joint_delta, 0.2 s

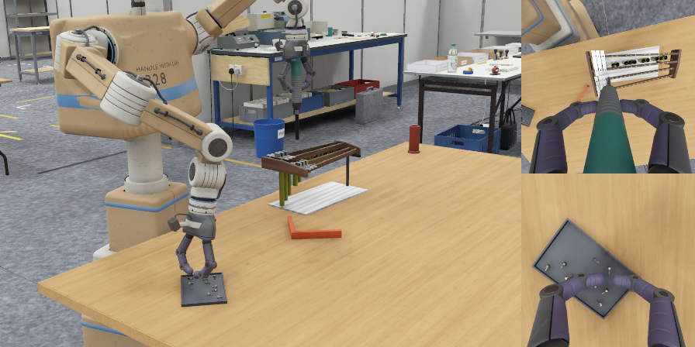R joints 77 35 -111 78 -71 -11 -23, 371 -378 20, -8 -22 -97, -93 37 0, 9, tips 0 -13 130, 0 13 130. L joints 134 23 -120 102 -72 36 49, 387 218 345, -1 0 -100, 43 90 0, 24, tips 0 21 130, 0 -19 130. Torso joints 542. Base. Camera 1088 -1554 640, -40 87 -27, 91 41 -3

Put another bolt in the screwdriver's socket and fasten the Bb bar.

R486496497482515498493500i500500500 L501500500500499501500485t500487493i500520488 B500500500
